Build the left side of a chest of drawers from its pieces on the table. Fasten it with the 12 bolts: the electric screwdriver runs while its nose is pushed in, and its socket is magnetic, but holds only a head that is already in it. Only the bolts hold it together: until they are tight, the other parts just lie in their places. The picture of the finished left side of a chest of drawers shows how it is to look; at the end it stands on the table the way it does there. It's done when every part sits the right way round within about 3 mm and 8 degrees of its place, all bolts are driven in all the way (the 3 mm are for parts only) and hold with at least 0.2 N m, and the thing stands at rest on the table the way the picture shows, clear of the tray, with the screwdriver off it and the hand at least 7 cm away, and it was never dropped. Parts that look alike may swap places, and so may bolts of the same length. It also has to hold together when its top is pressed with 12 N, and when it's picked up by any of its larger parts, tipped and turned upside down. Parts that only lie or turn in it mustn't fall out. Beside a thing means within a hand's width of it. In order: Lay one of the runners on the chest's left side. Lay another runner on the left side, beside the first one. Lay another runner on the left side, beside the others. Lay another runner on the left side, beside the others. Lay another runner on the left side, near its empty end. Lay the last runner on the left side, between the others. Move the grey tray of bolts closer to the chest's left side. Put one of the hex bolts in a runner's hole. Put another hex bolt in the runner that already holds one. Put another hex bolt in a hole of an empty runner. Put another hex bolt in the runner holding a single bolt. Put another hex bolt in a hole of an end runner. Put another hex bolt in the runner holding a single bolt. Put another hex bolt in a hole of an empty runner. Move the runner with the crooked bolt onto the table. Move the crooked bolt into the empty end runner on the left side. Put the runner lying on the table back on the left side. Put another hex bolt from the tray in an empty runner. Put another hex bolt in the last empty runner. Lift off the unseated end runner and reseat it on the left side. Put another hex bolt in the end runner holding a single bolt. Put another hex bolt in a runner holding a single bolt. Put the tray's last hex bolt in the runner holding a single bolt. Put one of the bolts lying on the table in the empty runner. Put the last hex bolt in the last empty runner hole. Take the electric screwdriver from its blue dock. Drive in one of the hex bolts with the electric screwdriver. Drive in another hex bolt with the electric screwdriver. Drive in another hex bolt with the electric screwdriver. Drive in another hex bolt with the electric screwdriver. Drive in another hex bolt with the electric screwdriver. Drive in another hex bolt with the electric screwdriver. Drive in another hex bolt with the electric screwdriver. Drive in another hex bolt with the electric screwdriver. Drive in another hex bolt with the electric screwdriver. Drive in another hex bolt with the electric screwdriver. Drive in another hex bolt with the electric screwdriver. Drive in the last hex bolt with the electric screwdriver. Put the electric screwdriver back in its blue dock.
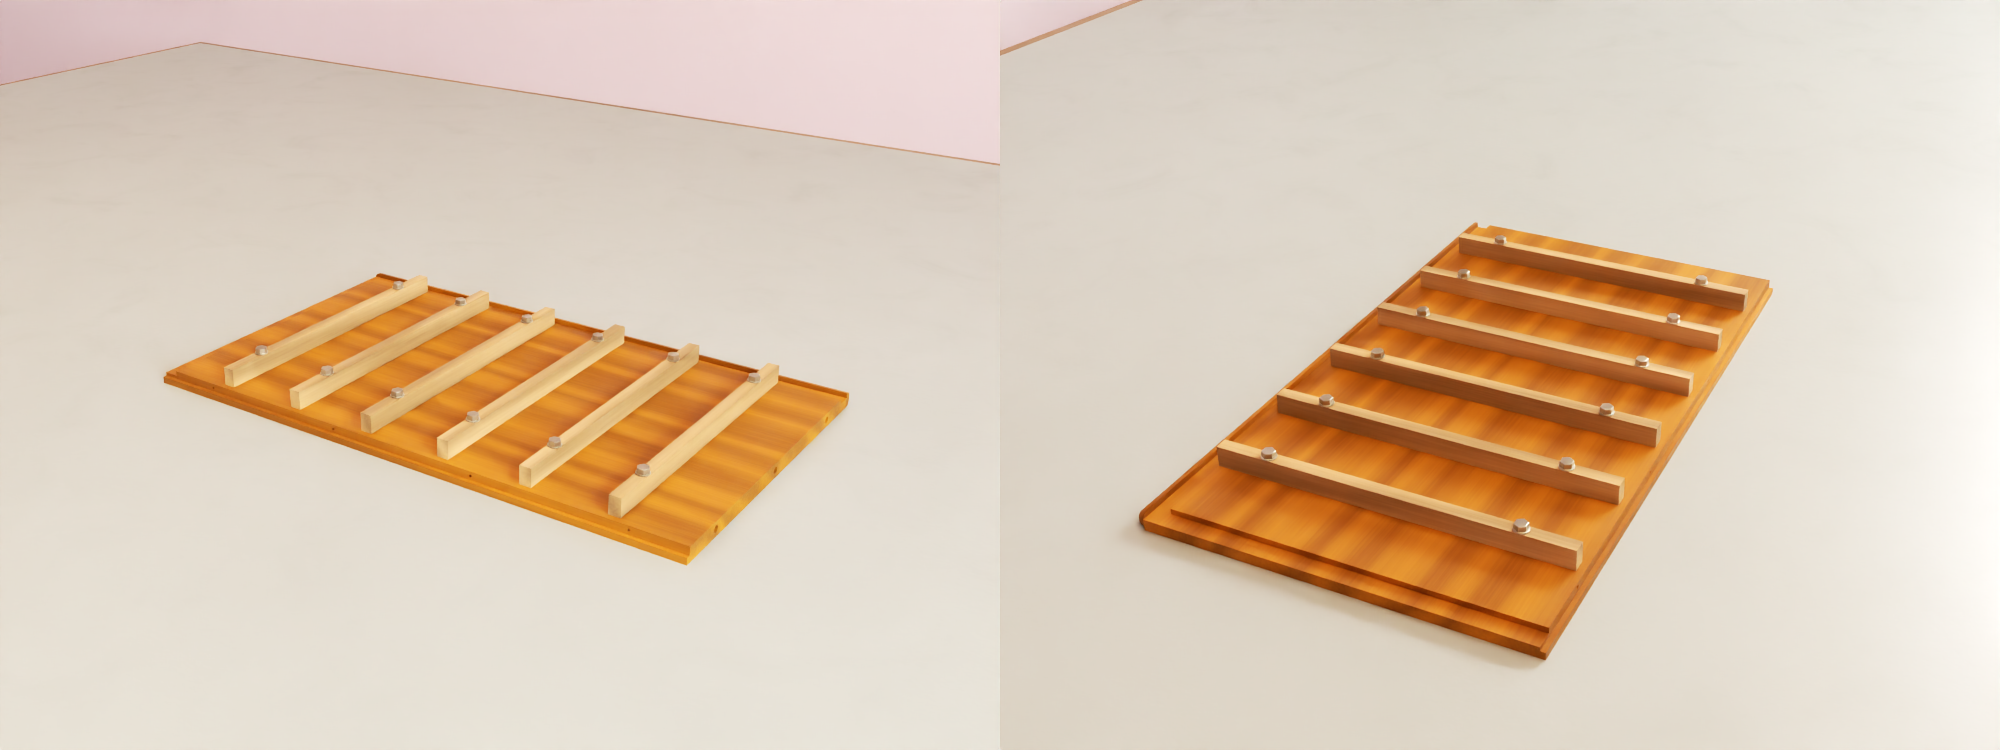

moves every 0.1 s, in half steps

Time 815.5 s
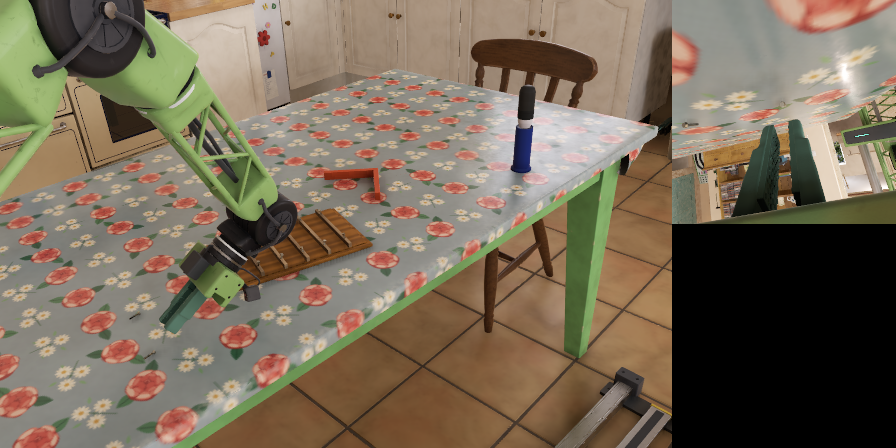C530 R418652430432557453556500417012e430523398

R473518482500502500500
R471520484
R477516485
R486514488
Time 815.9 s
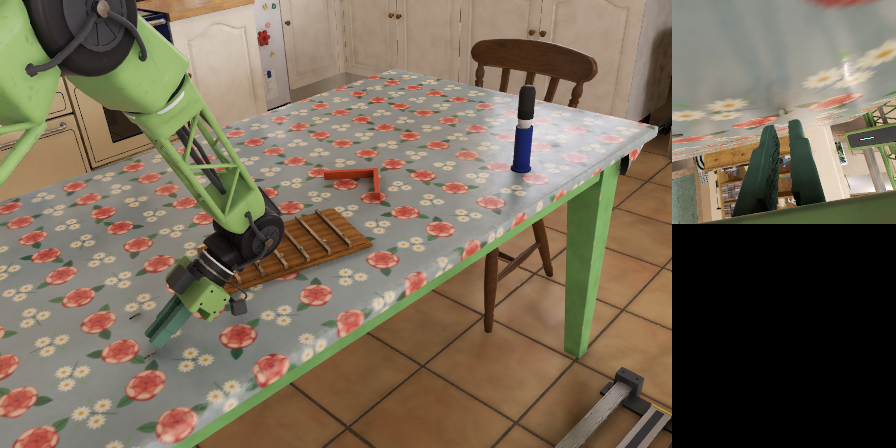C530 R412656427432557454556500417012e428522399

R494512491
R497512496
R498508498
R498506498
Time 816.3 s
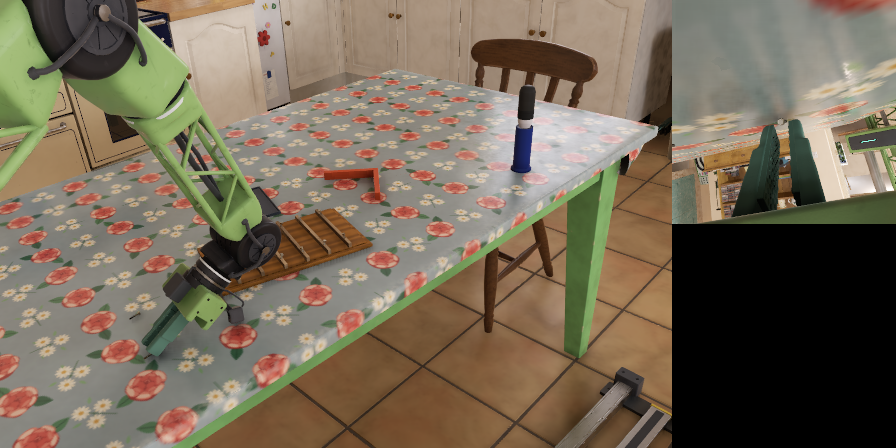C530 R411659426432557454556500417012e428523400

hold
R500504500
R500504500
hold
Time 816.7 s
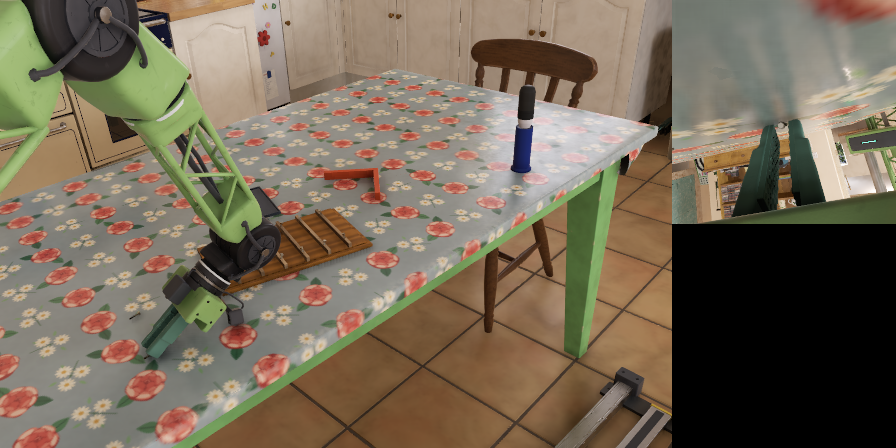C530 R411659425432557454556500417012e428524400

R500500500
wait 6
R500500500500500500494
R500500500500500500494
R500500500500500500488
hold
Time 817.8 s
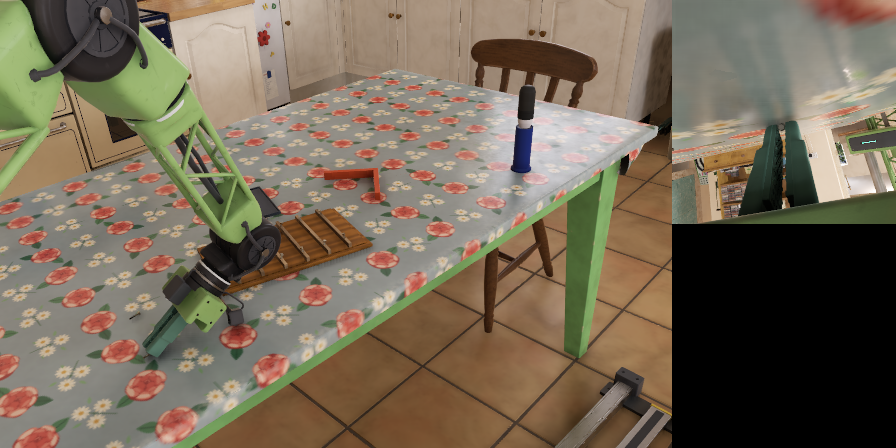C530 R411659425432557454556500417006e428524400

hold
hold
hold
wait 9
R500496500
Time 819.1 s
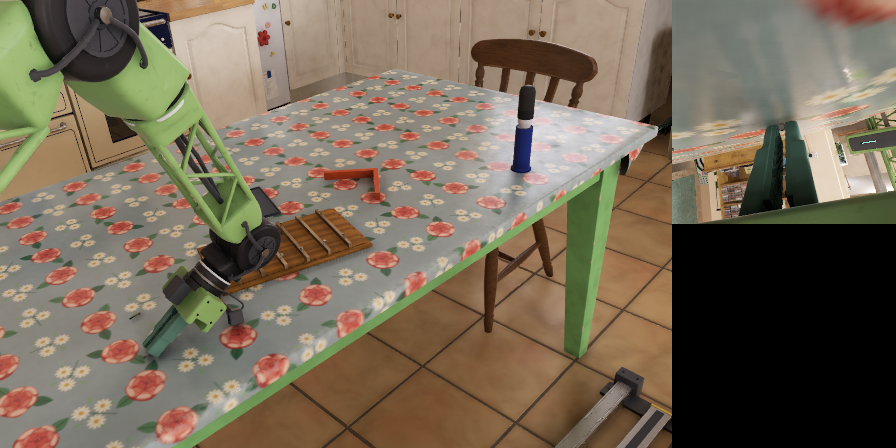C530 R411659425432557454556500417006e428524400

R500490500
R502478500
R502468500
R505462503502502498500
